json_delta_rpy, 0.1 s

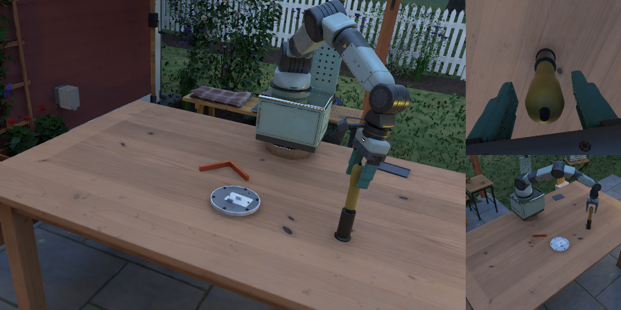R 505 300 200, 7 -12 -99, -86 -50 0, 62. Camera 1514 310 696, -84 -31 -44, -38 92 8

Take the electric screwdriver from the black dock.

{"arm": {"position": {"x": 1.7, "y": -0.9, "z": -5.7}}}
